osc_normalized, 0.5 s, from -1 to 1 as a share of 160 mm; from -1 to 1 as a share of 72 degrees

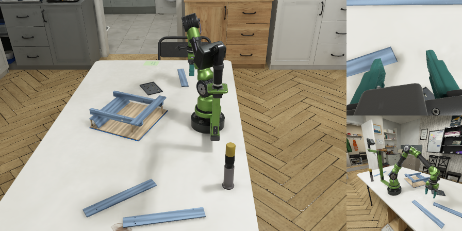R 92 -392 118, 3 0 -100, -2 100 0, 62. Camera 27 1501 971, 8 -85 -52, -100 -8 -3

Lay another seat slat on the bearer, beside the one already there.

[-0.197, -0.232, -0.069, 0.008, 0.012, -0.440, -0.32]
